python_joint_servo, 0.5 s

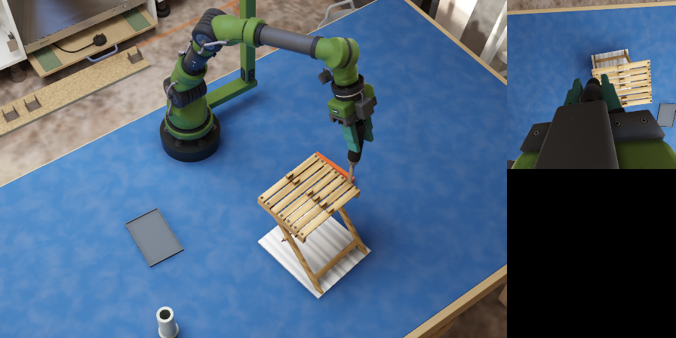R joints -4 19 25 63 -44 93 -9, 479 164 378, 39 5 -92, 15 -99 1, 33. Camera 1139 -574 1605, -48 33 -81, 57 82 0
arm.servo_j([-0.072, 0.336, 0.441, 1.099, -0.763, 1.623, -0.162])
arm.gripper.move(0.033)

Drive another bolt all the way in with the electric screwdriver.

arm.servo_j([-0.070, 0.335, 0.442, 1.120, -0.756, 1.601, -0.149])
arm.gripper.move(0.000)
